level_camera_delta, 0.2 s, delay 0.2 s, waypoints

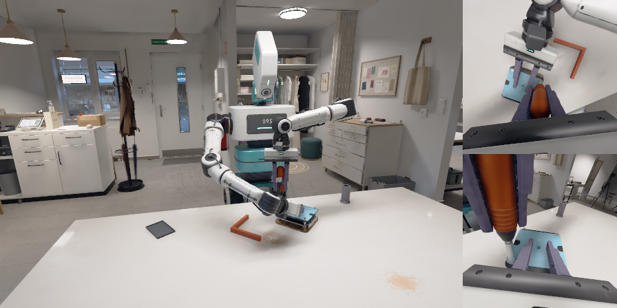R 263 470 944, 55 44 71, 79 0 -61, 35. L 193 378 946, 1 100 0, -99 1 14, 31. Base. Camera 535, -1 24 97, 100 2 0

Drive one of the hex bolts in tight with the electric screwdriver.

R499509499499500502500 L500506500501499500490 B500500500
